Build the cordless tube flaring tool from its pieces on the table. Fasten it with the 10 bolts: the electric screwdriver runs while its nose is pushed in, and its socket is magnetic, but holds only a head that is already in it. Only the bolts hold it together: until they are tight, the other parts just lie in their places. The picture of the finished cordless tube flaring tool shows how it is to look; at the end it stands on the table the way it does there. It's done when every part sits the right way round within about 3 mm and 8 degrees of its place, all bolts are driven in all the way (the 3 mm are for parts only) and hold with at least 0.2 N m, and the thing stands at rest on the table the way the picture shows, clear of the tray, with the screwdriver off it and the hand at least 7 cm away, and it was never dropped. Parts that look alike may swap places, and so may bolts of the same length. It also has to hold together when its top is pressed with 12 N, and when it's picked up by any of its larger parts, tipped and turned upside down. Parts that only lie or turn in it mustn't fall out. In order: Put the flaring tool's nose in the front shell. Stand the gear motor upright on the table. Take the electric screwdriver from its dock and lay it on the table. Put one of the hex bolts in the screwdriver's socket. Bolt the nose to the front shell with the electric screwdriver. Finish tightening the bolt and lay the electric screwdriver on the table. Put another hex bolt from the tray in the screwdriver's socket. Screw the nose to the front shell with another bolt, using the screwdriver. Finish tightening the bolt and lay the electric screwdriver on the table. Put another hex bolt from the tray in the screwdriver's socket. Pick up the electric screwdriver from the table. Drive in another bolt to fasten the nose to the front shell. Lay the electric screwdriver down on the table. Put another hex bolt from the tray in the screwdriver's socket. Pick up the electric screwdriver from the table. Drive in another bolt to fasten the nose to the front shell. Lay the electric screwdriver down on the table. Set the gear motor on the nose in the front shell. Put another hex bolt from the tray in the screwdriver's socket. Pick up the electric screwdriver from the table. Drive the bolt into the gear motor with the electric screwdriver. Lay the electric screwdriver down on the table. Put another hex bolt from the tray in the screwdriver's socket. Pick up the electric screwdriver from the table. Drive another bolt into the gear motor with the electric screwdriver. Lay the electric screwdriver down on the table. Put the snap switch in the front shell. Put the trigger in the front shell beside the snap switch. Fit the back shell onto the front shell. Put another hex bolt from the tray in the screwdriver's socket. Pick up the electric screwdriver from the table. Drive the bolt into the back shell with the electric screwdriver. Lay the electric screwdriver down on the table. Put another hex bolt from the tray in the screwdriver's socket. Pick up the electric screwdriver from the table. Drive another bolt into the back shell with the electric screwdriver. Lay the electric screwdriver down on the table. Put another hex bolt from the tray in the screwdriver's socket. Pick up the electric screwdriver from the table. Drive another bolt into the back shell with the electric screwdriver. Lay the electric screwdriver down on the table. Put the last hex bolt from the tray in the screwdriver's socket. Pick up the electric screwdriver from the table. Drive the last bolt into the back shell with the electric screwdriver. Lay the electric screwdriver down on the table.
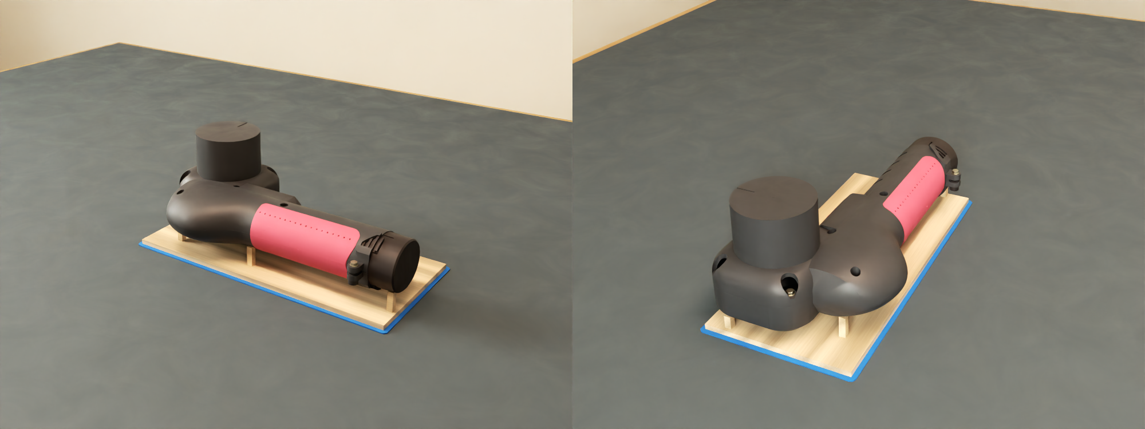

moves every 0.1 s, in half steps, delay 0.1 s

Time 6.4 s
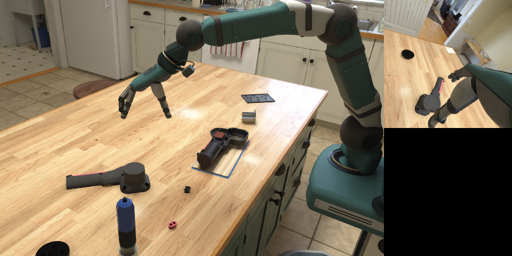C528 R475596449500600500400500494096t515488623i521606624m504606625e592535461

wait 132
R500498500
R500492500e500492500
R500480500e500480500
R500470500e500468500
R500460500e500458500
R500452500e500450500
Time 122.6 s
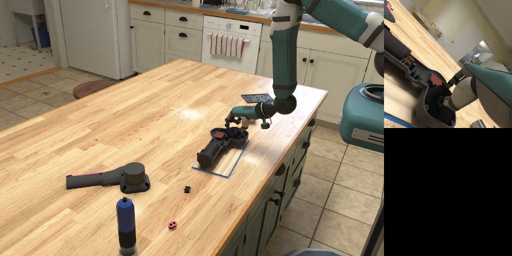C528 R547648527476595521419468550011t515530624i516566625m507545563e579519509

R498490504489502489500t503524491
R497490506489504489500
R495490506489504489500i503481494
R495490506489504487500
R495490506489502487500
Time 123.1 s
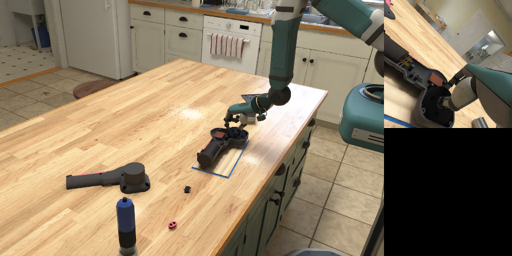C528 R546647528487598511418483554012t516528624i516564624m507545563e582511507

R495492506489504487500
R497498506489504489500i503480492
R498496504493502491500t501522492i503479492
R500496504495502493500i502480492
R500498502
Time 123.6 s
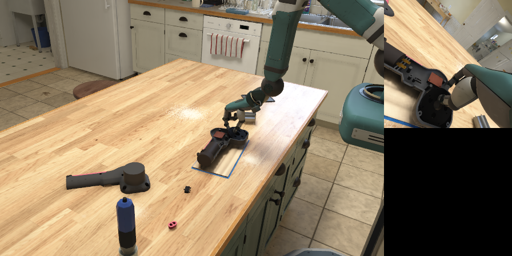C528 R546646529496600503418495557006t518531624i518560624m507545563e584508506

R500498502498500498500
hold
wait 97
Ri503483493
Rt500515495i502490496m500500502
Rt498501499i500503500m499499507
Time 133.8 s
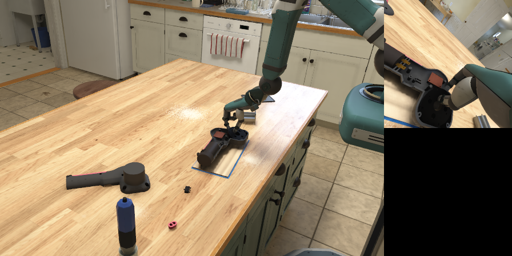C528 R545646529498600501418497558006t517531624i516559624m507545563e584507506

Rt498492501i499511502m500497508
Rt498491501i499512502m500499508
Rt497491500i499510501m500500505
Rt499496500i500504500m499501503
Rt500499500m500500502
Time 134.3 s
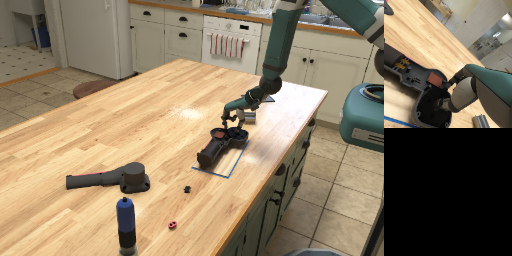C528 R546646529498600502418497558021t515522624i515572625m507543573e585507506

Rt500501500i500499500m500500501
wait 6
R500498498
R502494496504498504500
R505490494511498511500
R507492493518496520500
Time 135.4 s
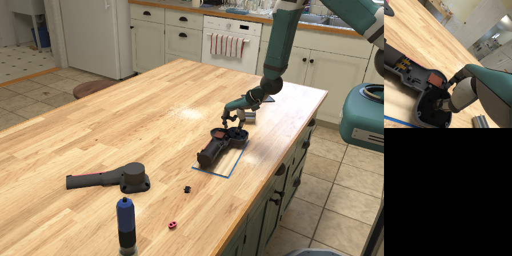C528 R546645528496600503418494557020t515522624i515571625m506543574e585507506

R509496491522494524500
R509500489526494526500
R509500489526494526500
R507500491522496522500
R505500494517496518500
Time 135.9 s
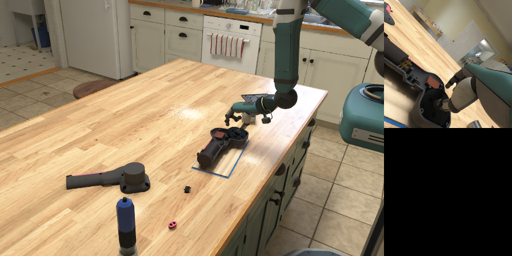C528 R547644527474594522419467549020t515522624i515571625m506543574e580514508

R504500496511498513500
R504500498507498509500
hold
R500502500502500502500
R500500500
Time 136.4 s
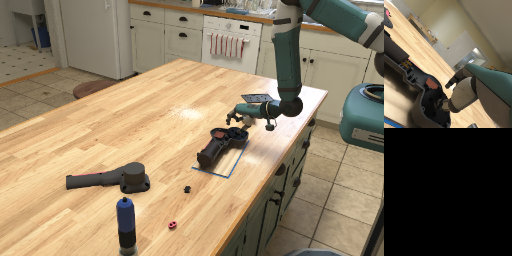C528 R547643526467590529422456545020t515522624i515571625m506543574e577521509

hold
hold
R500500500
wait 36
R498504500
R498510502500500498500
R498512504
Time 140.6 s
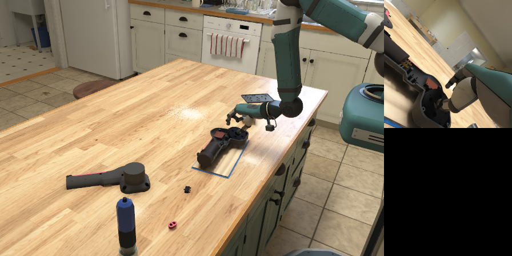C528 R547644526466590529422456545020t515522624i515571625m506543574e577522510

R498512504498500498500
R498512502
R498512504
R498512504
R496508502
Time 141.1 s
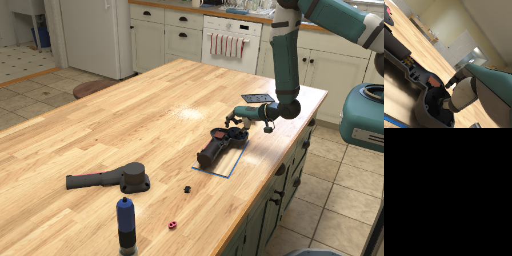C528 R547647527468590529422457545018t514524624i515571625m506543574e577524510

R498506500t501496501
hold
Rt501496501i500498500
Rt501497500i500496500
Rt501498500i500496500
Ri500495500
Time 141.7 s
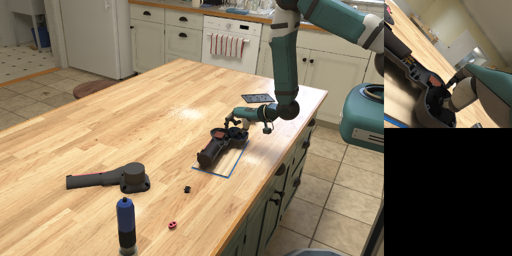C528 R546647527468590528421458545016t514525624i515570625m506543574e576524510

Ri500495500
Ri500495500
Rt501499501i500499500
Rt501509498i501490497m500500499
Rt503519495i503481493m500500497
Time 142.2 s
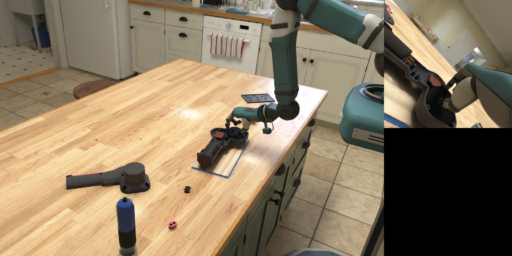C528 R546648527468590528421458545013t514526624i515565625m506543574e576524510

Rt503524492i504476490
Ri504477491m500500497
Rt503523493i504476491m500500497
Rm500500497
Rm500500497
Rm500500497
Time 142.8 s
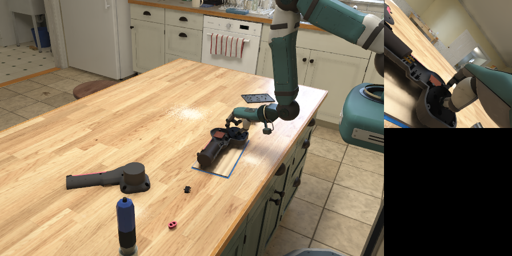C528 R546648527468590529422458545011t515528624i517564625m507543569e576525510

Rm500500497
Rm500500497
Rm500500497
Rm500501498
hold
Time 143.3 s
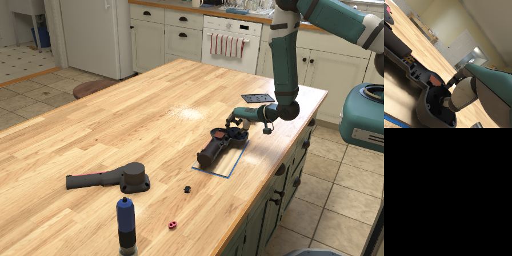C528 R546648527468590529422458545011t515528624i517564625m507544564e576525510

Rm500501499
hold
hold
hold
hold
hold
hold
hold
hold
hold
hold
Rt503523492
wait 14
R498498500
R498494500
R498492500
R498490500t504523492
R498488500i503477491
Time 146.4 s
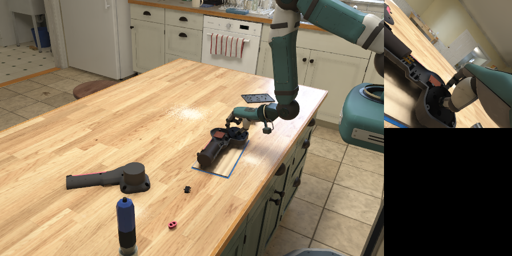C528 R546647527468590528421458545012t515527624i517563625m507545563e576524510

R498488500
R498488500t503525492i502479491
hold
hold
Ri503480492
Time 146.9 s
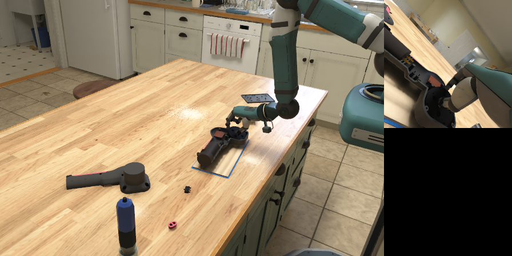C528 R546646527468590528421458545012t515526624i515562625m507545563e577523510

R502492500
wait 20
Rt503526491
hold
hold
hold
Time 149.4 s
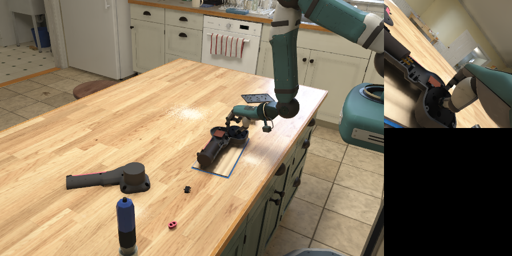C528 R546646527468590529421458545012t515526624i515562625m507545563e577523510

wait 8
R502498498
R502500498
R502504496
R502504496
R500502496t503526491
R500498498
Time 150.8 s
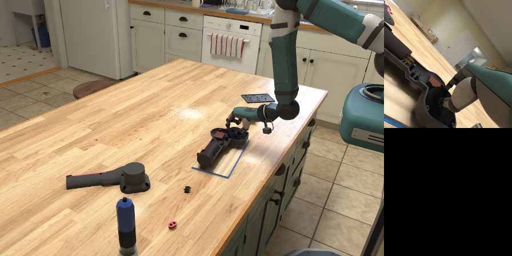C528 R546647527467590528421458545012t514526624i515562625m507545563e576524510

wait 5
R500498500500500498500
R500500500498500498500
R500500500496500496500
R500500500497500494500
R498502500495500493500
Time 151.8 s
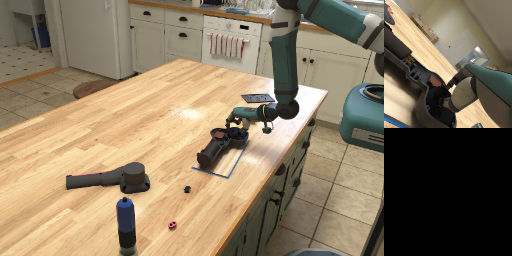C528 R546647527469591527421460546012t514527624i515563625m507545563e577523510

R498504500495500493500
R498506502495500493500
R498508502495500491500
R498508500495500493500
R498508500495500493500
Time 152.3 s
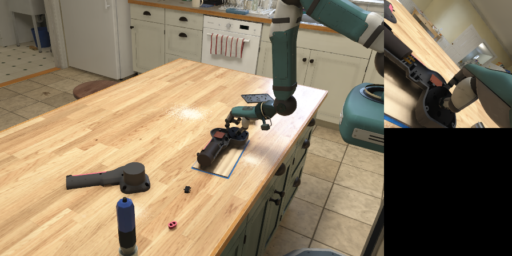C528 R546648527475594523419467547011t514527624i515563625m507545563e578520509

R498510500
R498510502496500496500
hold
hold
hold
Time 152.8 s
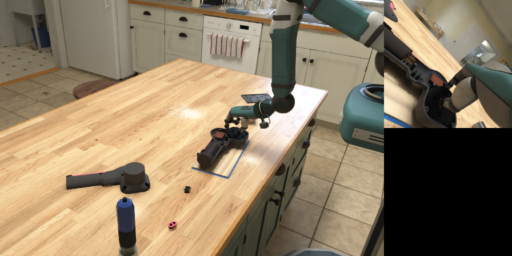C528 R546648527477595521418470548011t514527624i515563625m507545563e578519509

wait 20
Rt505525491
hold
hold
hold
Rt504525492
hold
hold
hold
hold
hold
hold
hold
hold
hold
R500506500
R500502500
R500500500
R500498498
hold
Rt505525491
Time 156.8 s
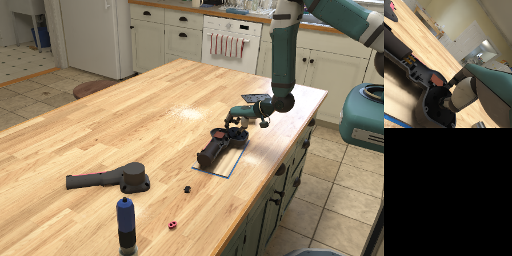C528 R546648527478595521418470548012t514527624i515563625m507545563e579518508

R500498500
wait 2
Rt504524492i503480493
R500502500t502512497i501490497
Rt500499500i500501500
Rt500497500i500502500
Rt500496500i500504500
Rt501495500i500506500m500499503
Rt502496500m500499507
Rm500498507
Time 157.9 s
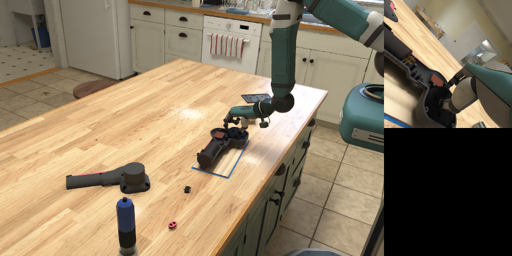C528 R546648527478595521418470548018t513524624i515570625m507544566e578518508

Rt503496501m500500506
Rm500500505
Rm500501503
Rt503496501m500500502
Rt504495501m500500502
hold
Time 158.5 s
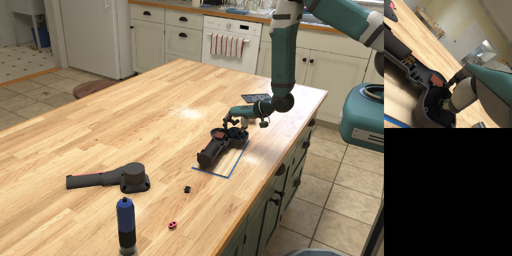C528 R545648527478595521418470548019t514523624i515571625m507543574e579518508

hold
R502500498t505495501
R504494496
R507486495
R509478493498502500500
R509470491496502502500t505495501
R507468495496504504500
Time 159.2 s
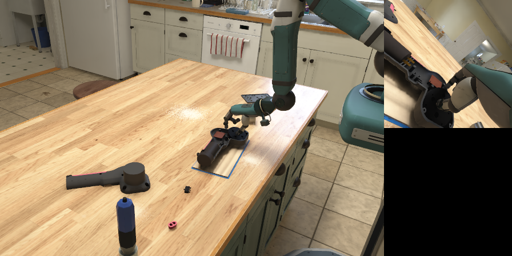C528 R546645526478595520418470549021t516521625i515571625m507543574e580515507

R504468500493506505500t499501500
R502474502494506503500t497503499
R500480502496504504500t496504499
R498488500498502502500
R500496500
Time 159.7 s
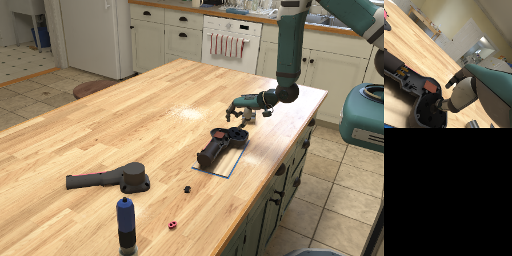C528 R547638526475595517421470554021t516521624i515571625m507543574e584508505

hold
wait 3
Rt501505498i500495500
Rt503513491i501490501
Rt505521474i501484501
Rt505517461i502482499
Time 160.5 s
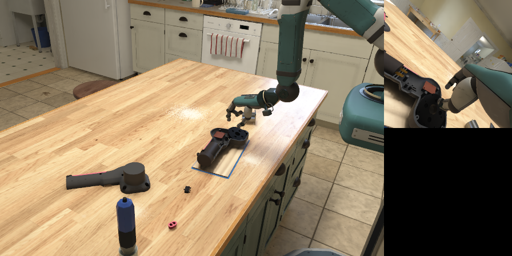C528 R547638526475595517421470554008t517531619i515565626m507543574e584508505

Rt503508469i501487499
Rt501500482
Rt500499493i501496499
Rt500500496
Ri500499500
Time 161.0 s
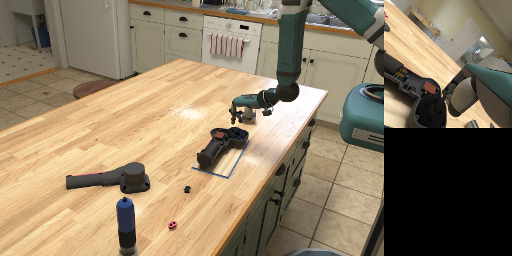C528 R547638526475595517421470554000t521544582i517548625m507543575e584508505

hold
hold
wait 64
R502506500507498507500
R504514500515498513500
R504522502519498516500
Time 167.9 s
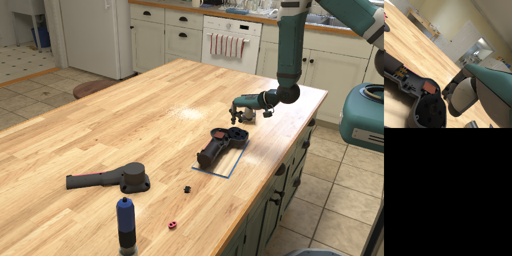C528 R547639526471593521422464551000t521544581i517548624m507543575e582512507

R504524502517498516500
R502522502511498511500
R500520502
R500512502
R502506500500500500500
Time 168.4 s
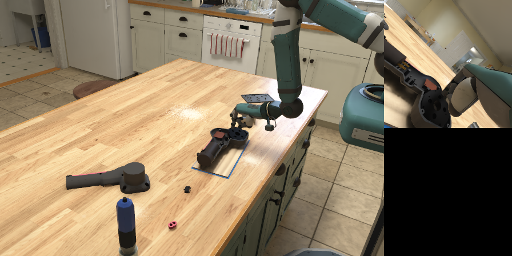C528 R547644527464589529425454547000t521544581i517548624m507543575e577522510

hold
R500500500
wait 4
R500502500
R498504502
R498504502
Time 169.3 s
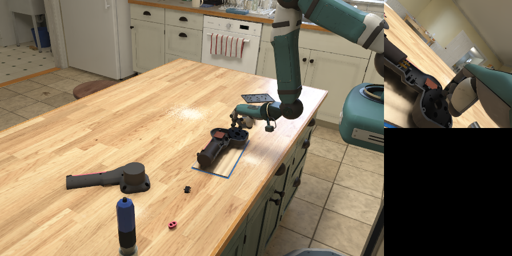C528 R547644527464589529425454547000t521544581i517548624m507543575e577523510

R500506502
R500506500
R500506502
R498508502
R498510502
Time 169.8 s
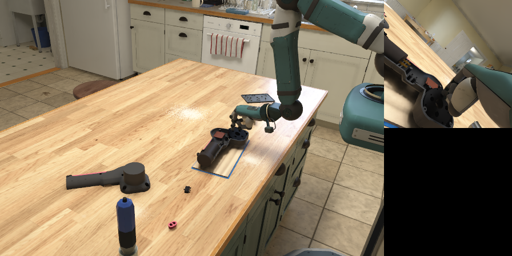C528 R547645527464589529425454547000t521544581i517548624m507543575e576524511

R498512504
R498516504
R498518504
R498522504
hold
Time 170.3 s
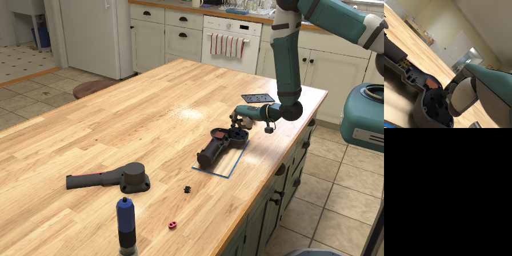C528 R547645527463588529425453547000t521544581i517547624m507543575e576525511

R496524504
R495526506i500501500
R495528506
R498502502500500498500i500501500
hold
R498504504i500498500
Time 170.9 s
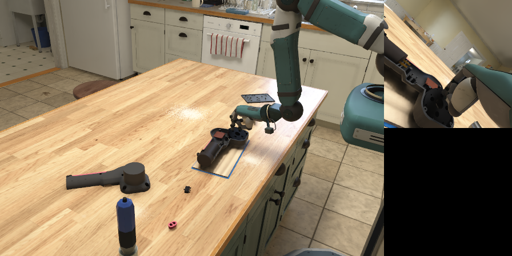C528 R547645527463588529425453547000t521544581i517549625m507543575e576525511

R502504500498500498500
hold
R500504502
hold
hold
hold
